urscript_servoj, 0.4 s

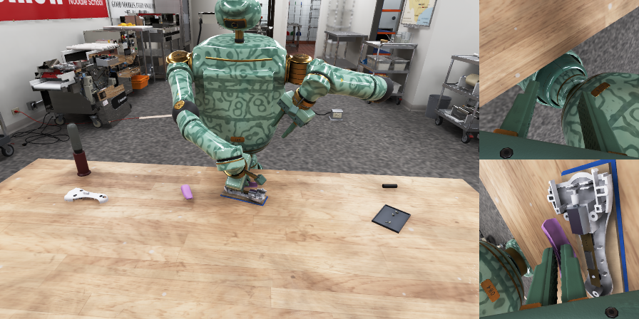R joints 79 -10 -70 34 144 -133 -156, 469 57 814, -65 19 -74, 70 -24 -67, 6. L joints 92 57 -72 120 151 -103 -120, 382 163 974, -31 -44 -84, -48 -69 54, 42. Torso joints 244. Base. Camera 1311 100 1326, -89 -7 -45, -8 100 1
servoj([1.3795, -0.1828, -1.2255, 0.6018, 2.5149, -2.3270, -2.7253]) # right
rq_move(241) # right
servoj([1.6054, 1.0016, -1.2644, 2.0862, 2.6411, -1.7997, -2.0963]) # left
rq_move(157) # left
set_torso([0.244])
set_base([0.000, 0.000, 0.0000])

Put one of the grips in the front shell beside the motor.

servoj([1.3751, -0.2102, -1.2148, 0.5195, 2.5089, -2.3328, -2.7678]) # right
rq_move(243) # right
servoj([1.6049, 1.0017, -1.2642, 2.0857, 2.6416, -1.7993, -2.0972]) # left
